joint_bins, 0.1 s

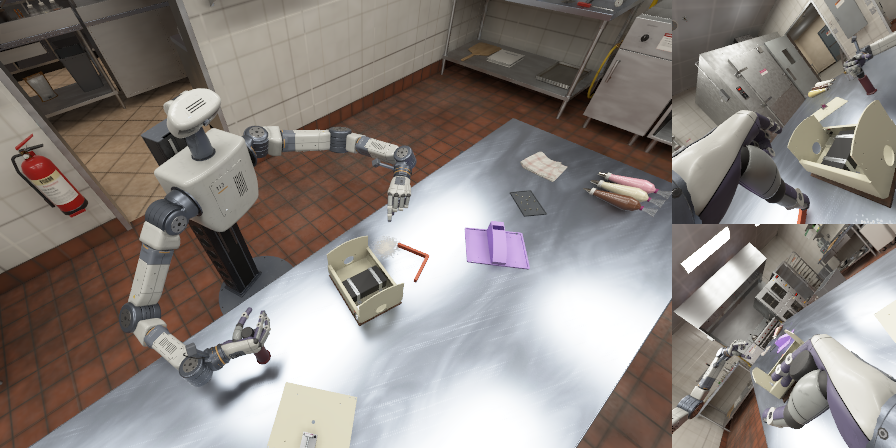R joints -4 47 12 97 136 -65 7, 463 -302 178, -15 99 1, 99 15 6, 34, tips 15 3 124, 24 52 126, 6 52 125, -10 39 75, -21 37 74. L joints 72 46 -60 65 137 -66 -70, 658 202 226, 15 -56 -82, -21 79 -58, 66, tips 16 8 124, 15 -102 125, 6 -44 74, -10 -40 66, -21 -39 59. Torso joints 605. Base. Camera 926 -538 1075, -37 55 -75, 86 50 -7

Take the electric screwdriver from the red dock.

128 128 128 128 128 128 128 10 129 139 126 127 123 126 128 124 126 128 128 128 128 128 128 128 128 128 128 128 128 128 176 128 128 128 128 128 128 128 128 128 128 128 128 128 128 128 128 128 128 128
